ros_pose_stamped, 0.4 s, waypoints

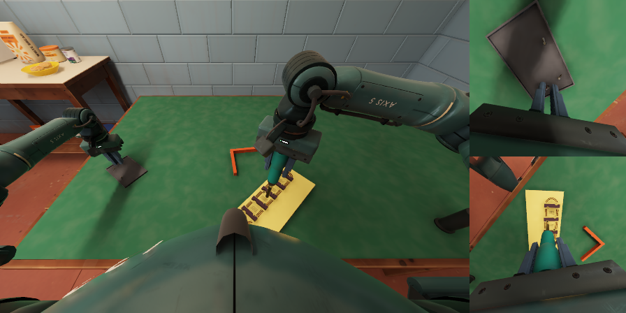R 343 -103 214, 1 1 -100, 50 86 1, 35. L 527 482 24, 0 0 -100, -23 97 0, 11. Base. Head 0 48. Camera 108 0 516, 67 0 -74, 0 -100 0
right_pose: {position: {x: 0.3433, y: -0.1031, z: 0.2139}, orientation: {x: 0.261, y: 0.965, z: 0.004, w: 0.003}}
right_gripper: {position: 0.0346}
left_pose: {position: {x: 0.5269, y: 0.4817, z: 0.0243}, orientation: {x: 0.115, y: -0.993, z: 0.001, w: 0.000}}
left_gripper: {position: 0.0114}
base: {forward: 0.0000, left: 0.0000, turn_left: 0.000}
head: {pan: -0.001, tilt: 0.836}

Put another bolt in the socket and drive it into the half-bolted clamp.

right_pose: {position: {x: 0.3431, y: -0.1031, z: 0.2148}, orientation: {x: 0.261, y: 0.965, z: 0.004, w: 0.003}}
right_gripper: {position: 0.0009}
left_pose: {position: {x: 0.5269, y: 0.4827, z: 0.0156}, orientation: {x: 0.118, y: -0.993, z: 0.001, w: 0.000}}
base: {forward: 0.0000, left: -0.0001, turn_left: 0.000}
head: {pan: -0.004, tilt: 0.835}
